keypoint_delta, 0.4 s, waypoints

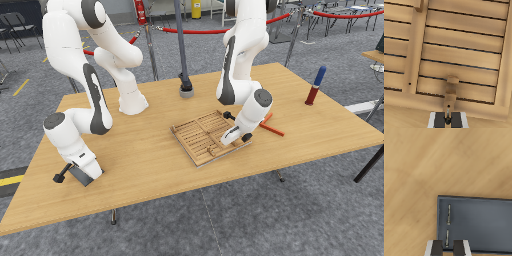R -473 660 503, 0 100 -1, -83 0 56, 11. L 172 638 658, -21 94 27, 80 0 60, 6. Camera 1467, -3 65 76, 100 5 0

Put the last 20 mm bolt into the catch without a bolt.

R497507499500500498501500499 L500500500495500496505500504
